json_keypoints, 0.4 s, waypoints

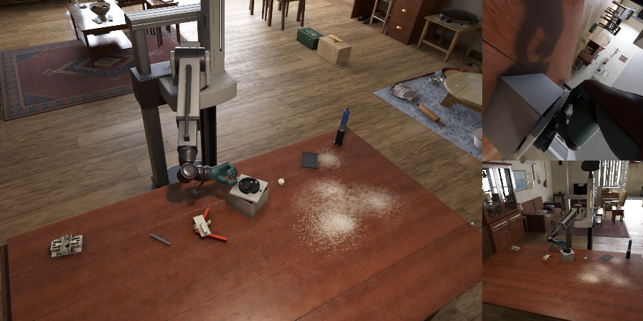R 596 -22 872, 71 67 -21, -70 68 -22, 0, tips 19 41 104, 20 54 103, 6 32 75, -8 29 67, -17 31 60. Base. Camera 1515 -552 1919, -65 38 -66, 48 88 3
{"arm": {"points": [510.7, -102.9, 896.2, 602.9, -28.8, 873.7, 588.8, -15.2, 869.4], "thumb": [18.6, 40.8, 103.6], "index": [20.0, 53.7, 102.8], "middle": [6.4, 32.5, 75.0], "ring": [-8.2, 29.0, 67.2], "little": [-17.2, 31.0, 59.9]}, "base": [0.0, 0.0, 0.000]}

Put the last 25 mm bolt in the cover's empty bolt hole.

{"arm": {"points": [518.0, -104.6, 902.6, 606.1, -29.4, 869.4, 591.5, -15.8, 867.8], "thumb": [19.0, 43.7, 101.7], "index": [20.3, 52.5, 101.3], "middle": [6.4, 32.5, 75.1], "ring": [-7.8, 29.2, 65.7], "little": [-16.0, 31.2, 60.1]}, "base": [0.1, -0.2, 0.000]}
